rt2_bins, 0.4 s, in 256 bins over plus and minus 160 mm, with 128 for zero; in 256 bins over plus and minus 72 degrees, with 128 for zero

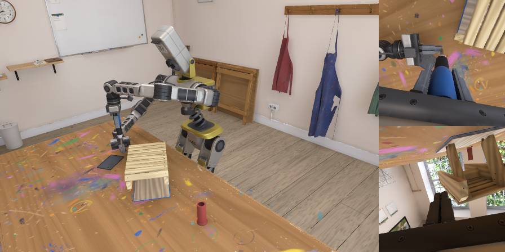R 467 -69 107, 32 95 -6, -95 32 0, 2. L 470 -59 280, 0 -1 -100, 53 85 0, 36. Base. Camera 992 1244 868, -55 -72 -42, -77 63 -6

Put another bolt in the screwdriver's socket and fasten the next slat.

0 128 128 127 128 128 128 232 128 128 128 128 128 128 194 128 128 128
